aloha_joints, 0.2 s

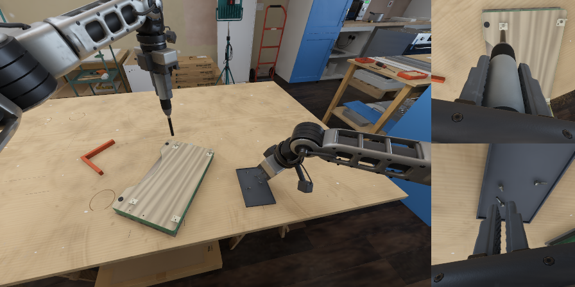R joints 74 45 -91 107 -114 64 -152, 465 -127 56, 26 22 -94, -62 78 1, 7. L joints 98 20 -82 48 -91 104 -2, 589 195 265, 0 0 -100, -50 -87 0, 32. Torso joints 367. Base. Head 4 42. Camera 124 6 487, 74 5 -67, 7 -100 0
[1.719, 0.356, -1.426, 0.833, -1.596, 1.813, -0.039, 0.29, 1.289, 0.781, -1.583, 1.871, -1.983, 1.114, -2.656, 0.07, 0.367, 0.000, 0.000, 0.000, 0.069, 0.732]

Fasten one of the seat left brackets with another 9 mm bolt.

[1.720, 0.358, -1.425, 0.836, -1.596, 1.813, -0.037, 0.00, 1.271, 0.781, -1.595, 1.869, -2.013, 1.098, -2.656, 0.08, 0.368, 0.000, 0.000, 0.000, 0.067, 0.733]
